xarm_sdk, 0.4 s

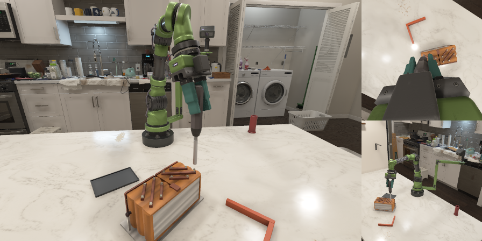R 409 -241 306, 34 -4 -94, -10 -99 0, 33. Camera 634 -599 417, -59 74 -33, 78 62 0
arm.set_servo_cartesian([409.2, -240.9, 305.7, -179.9, -20.2, -6.0])
arm.set_gripper_position(298)

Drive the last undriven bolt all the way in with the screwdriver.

arm.set_servo_cartesian([405.0, -239.4, 295.8, -179.9, -20.2, -6.0])
arm.set_gripper_position(5)
